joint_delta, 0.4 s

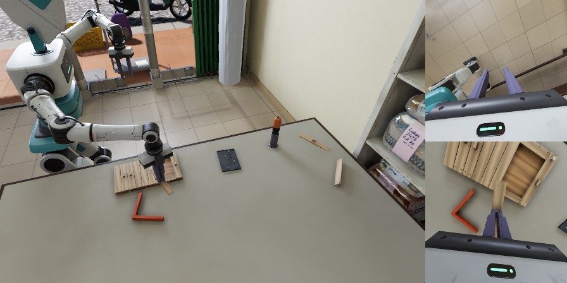R joints 86 67 -95 61 -88 82 64, 482 -573 858, 0 0 -100, 94 34 0, 7. L joints 111 44 -99 114 -74 89 141, 400 171 993, 1 0 -100, 95 -30 1, 43. Torso joints 343. Base. Camera 500 -1392 1761, 19 72 -66, 96 -27 -2

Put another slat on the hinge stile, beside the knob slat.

R479481522532490496119493 L497500498501497497501500 T503
